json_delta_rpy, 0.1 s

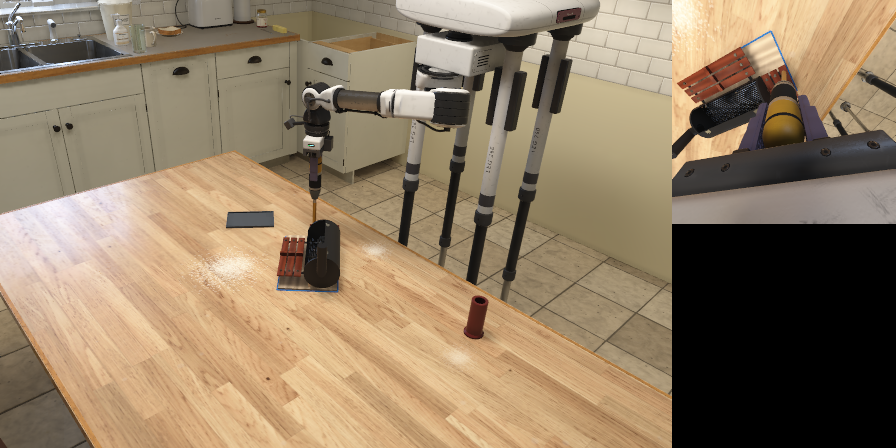R 617 -106 218, 0 0 -100, -82 -58 0, 36. Base. Camera 1571 998 891, -60 -63 -50, -74 67 4

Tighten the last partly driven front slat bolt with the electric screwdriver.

{"arm": {"position": {"x": 0.0, "y": 0.0, "z": -0.9}, "grip": 0.00}}
